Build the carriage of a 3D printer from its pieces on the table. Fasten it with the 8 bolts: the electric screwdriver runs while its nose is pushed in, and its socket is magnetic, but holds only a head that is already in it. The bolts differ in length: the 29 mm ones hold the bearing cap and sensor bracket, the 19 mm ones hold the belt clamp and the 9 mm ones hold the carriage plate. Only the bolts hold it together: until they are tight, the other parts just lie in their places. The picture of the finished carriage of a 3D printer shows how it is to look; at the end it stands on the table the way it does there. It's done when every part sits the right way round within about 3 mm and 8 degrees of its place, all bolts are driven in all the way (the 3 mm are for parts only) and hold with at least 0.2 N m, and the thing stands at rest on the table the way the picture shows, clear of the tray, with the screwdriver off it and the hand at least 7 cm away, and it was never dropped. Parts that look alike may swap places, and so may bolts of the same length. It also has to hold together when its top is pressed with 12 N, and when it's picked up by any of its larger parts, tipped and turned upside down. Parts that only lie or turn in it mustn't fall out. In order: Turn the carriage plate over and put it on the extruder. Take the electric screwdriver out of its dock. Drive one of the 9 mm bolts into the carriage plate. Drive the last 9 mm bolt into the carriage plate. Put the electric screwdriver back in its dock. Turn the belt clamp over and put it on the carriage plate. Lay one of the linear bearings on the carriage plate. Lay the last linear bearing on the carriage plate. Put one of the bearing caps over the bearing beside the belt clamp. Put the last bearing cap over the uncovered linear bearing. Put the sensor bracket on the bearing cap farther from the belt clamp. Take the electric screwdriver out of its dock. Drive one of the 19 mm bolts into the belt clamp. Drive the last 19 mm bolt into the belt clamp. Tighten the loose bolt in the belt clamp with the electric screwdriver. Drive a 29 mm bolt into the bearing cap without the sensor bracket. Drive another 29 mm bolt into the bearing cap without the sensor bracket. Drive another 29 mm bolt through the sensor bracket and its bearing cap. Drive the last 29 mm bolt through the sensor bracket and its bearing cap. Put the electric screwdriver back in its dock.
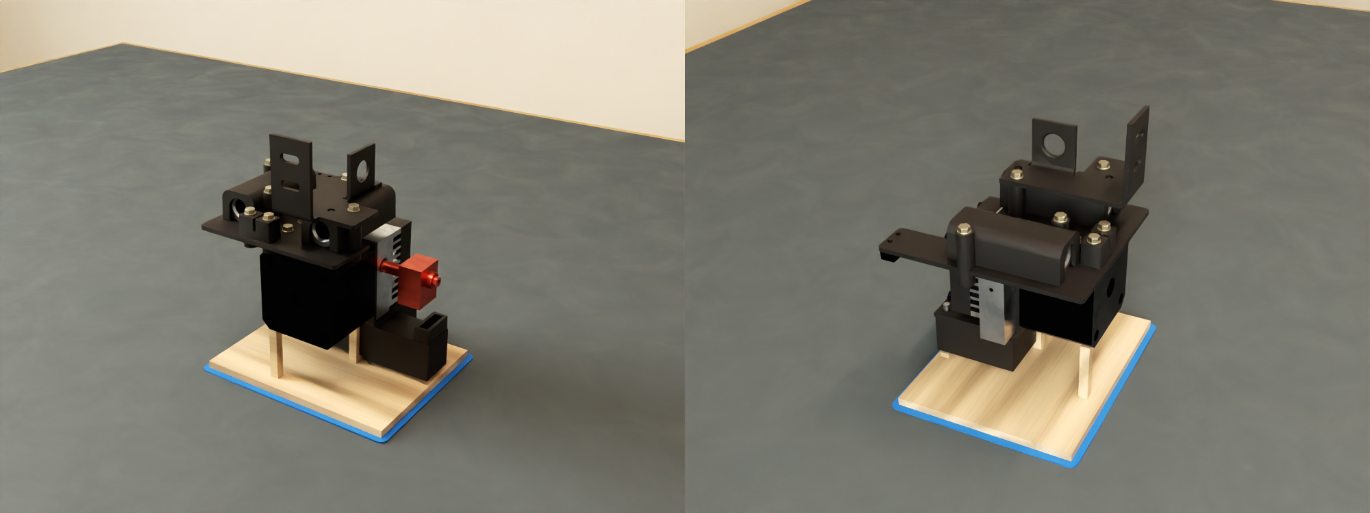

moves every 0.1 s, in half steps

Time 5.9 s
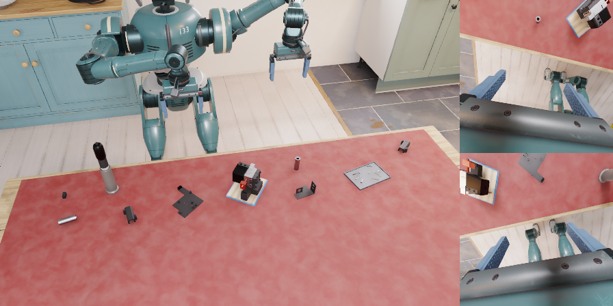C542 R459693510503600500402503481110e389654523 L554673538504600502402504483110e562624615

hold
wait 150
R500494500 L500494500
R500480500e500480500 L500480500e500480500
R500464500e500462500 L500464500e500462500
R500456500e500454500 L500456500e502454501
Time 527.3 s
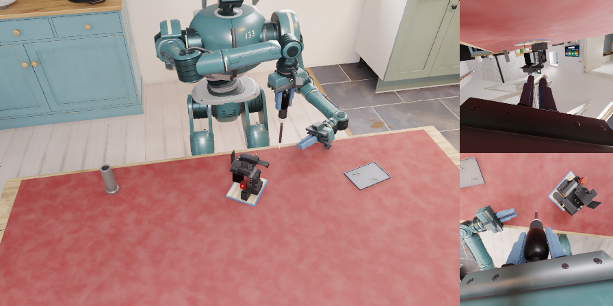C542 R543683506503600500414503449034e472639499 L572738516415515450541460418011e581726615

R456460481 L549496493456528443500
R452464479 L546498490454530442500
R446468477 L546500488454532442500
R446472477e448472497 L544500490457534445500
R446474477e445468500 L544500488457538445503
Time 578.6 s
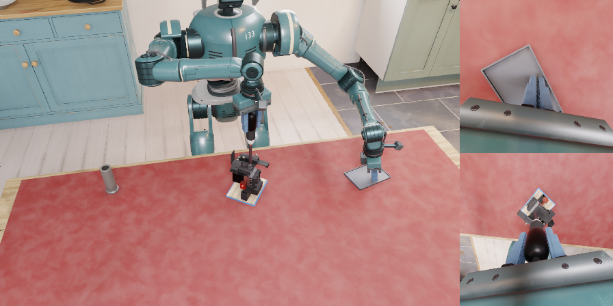C542 R516686481503600500414503449034e444639494 L638753491524597498476504403003e621698569

hold
hold
R500508500
hold
R500510500
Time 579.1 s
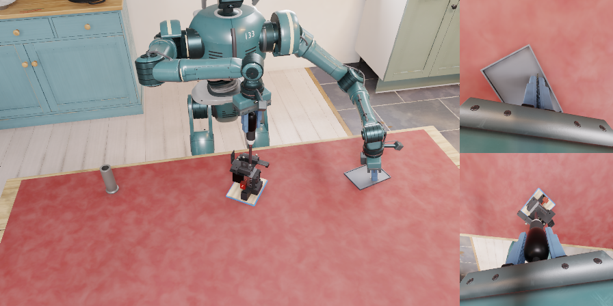C542 R516687481503600500414503449034e444639494 L638753491524597498476504403003e621698569

hold
hold
hold
R500510500
hold
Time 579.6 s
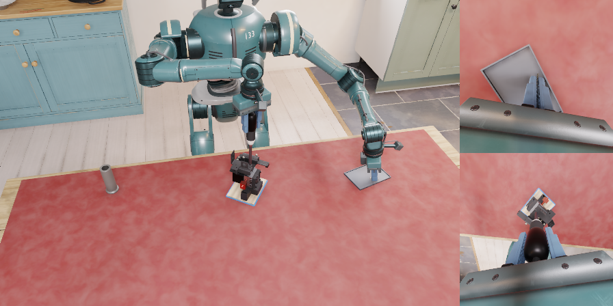C542 R516687481503600500414503449034e444639494 L638753491524597498476504403003e621698569

hold
hold
hold
R500510500
R500510500500502500500
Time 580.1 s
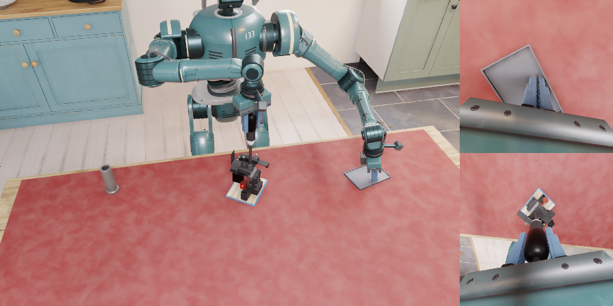C542 R516687481503600500414503449034e444639494 L638753491524597498476504403003e621698569

hold
hold
hold
R500510500
hold
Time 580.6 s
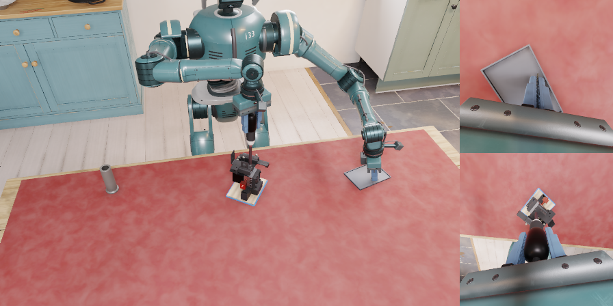C542 R516687481503600500414503450034e444639494 L638753491524597498476504403003e621698569

hold
R500510500500502500500
hold
hold
hold
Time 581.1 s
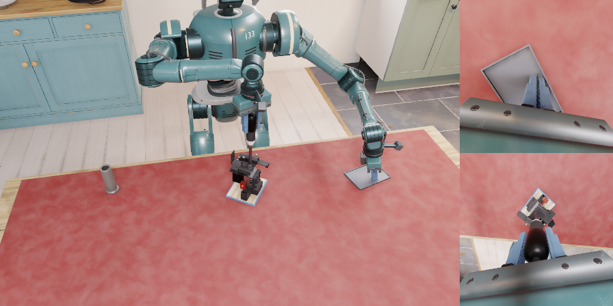C542 R516688481503600500413503451034e444639494 L638753491524597498476504403003e621698569

hold
R500510500
hold
R500510500500502500500
hold
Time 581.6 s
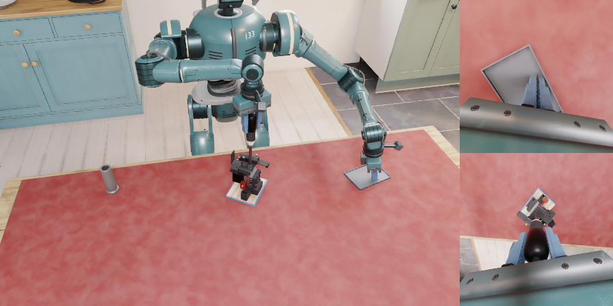C542 R516688481503600500413503451034e444639494 L638753491524597498476504403003e621698569

hold
hold
hold
R500510500
R500510500500502500500
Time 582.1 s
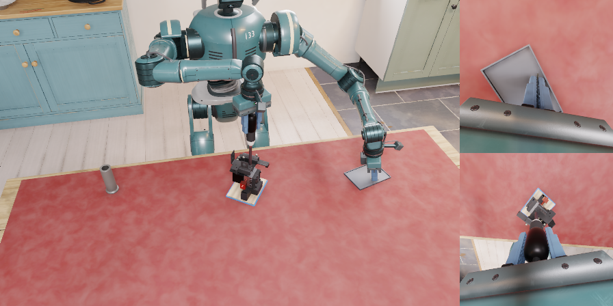C542 R516688481503600500413503452034e444640494 L638753491524597498476504403003e621698569

hold
hold
hold
R501510498
hold
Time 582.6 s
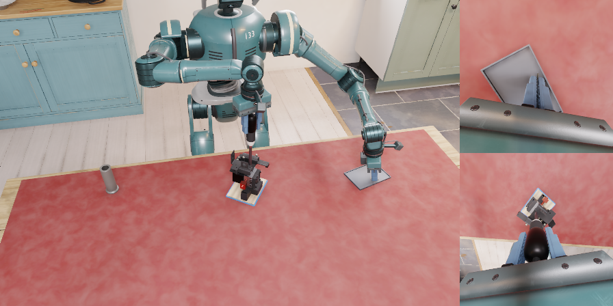C542 R516688481503600500412503452034e444640494 L638753491524597498476504403003e621698569

R500510500500502500500
hold
hold
hold
R500510500
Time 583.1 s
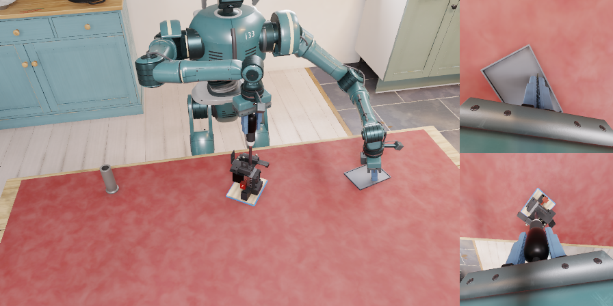C542 R516688481503600500412503453034e444640494 L638753491524597498476504403003e621698569

hold
hold
R500510500500502500500
hold
R501498498500500500500
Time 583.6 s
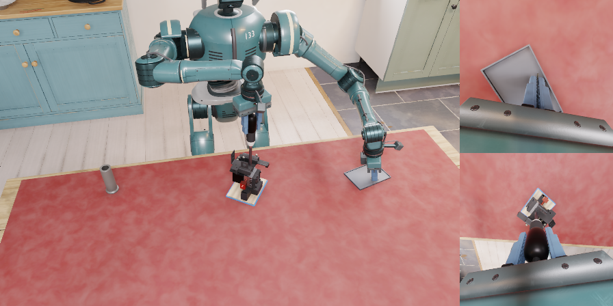C542 R516688481503600500412503453034e444640494 L638753491524597498476504403003e621698569

hold
hold
R500504500
hold
hold
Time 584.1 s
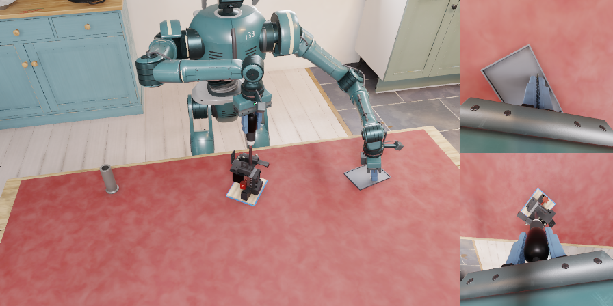C542 R516688481503600500412503453034e444639494 L638753490524597498476504403003e621698569

hold
hold
hold
hold
hold
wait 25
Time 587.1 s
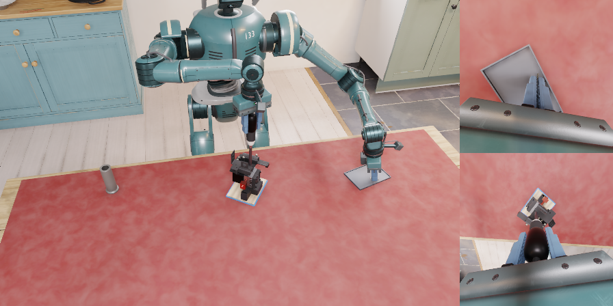C542 R516688481503600500412503453034e444639494 L638753490524597498476504403003e621698569

hold
hold
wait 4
R500502500 L500498500
R500492500 L500480500
R500480500 L499460496
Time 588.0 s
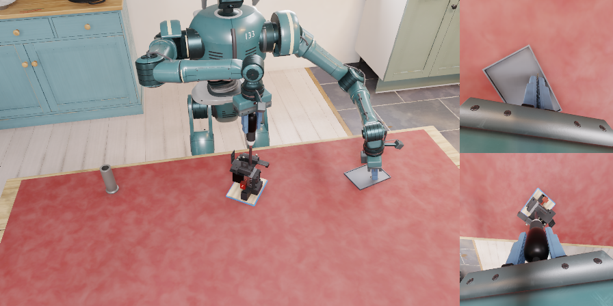C542 R516687481503600500412503453034e444639494 L638750490524597498476504403003e622697570

R500462500 L498446476499498504500
R499454502 L491438457497494509500
R502456501 L467434449495488526500
R505456504 L439430450493482540500
R516460514 L414436462488476553500
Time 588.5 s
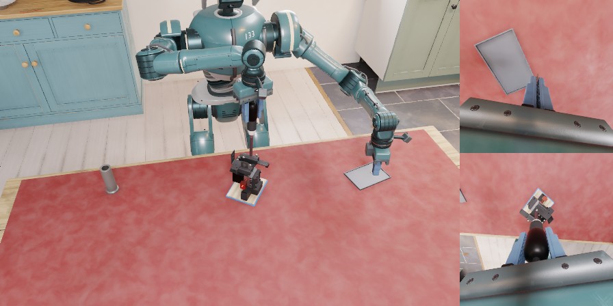C542 R517676481503600500412503453034e445634495 L630733479502600494487495401003e620694560

R531464527 L396448477485470562500
R546474539500498500500 L386460495484468571500
R553484543 L382470506484468571500e486544540
R555494544500498500500 L380478516485470569500
R554500546500498500500 L382484523486470567500
